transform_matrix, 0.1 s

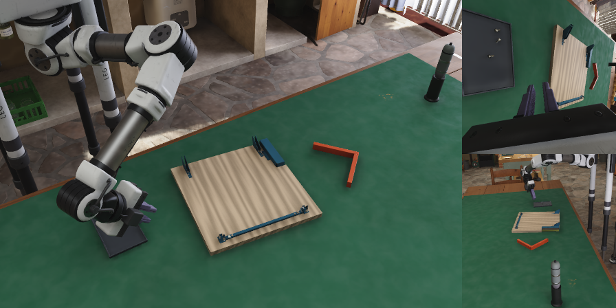R 649 -9 87, -14 63 -76, -11 75 65, 17. Base. Camera 1307 -289 896, -58 46 -67, 62 78 0
matrix: -0.984 -0.113 -0.141 0.649 -0.177 0.754 0.632 -0.009 0.035 0.647 -0.762 0.087; gripper: 0.017
base: 0.000 0.000 0.000

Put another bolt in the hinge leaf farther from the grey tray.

matrix: -0.973 0.179 -0.142 0.641 0.033 0.724 0.688 -0.018 0.226 0.666 -0.711 0.087
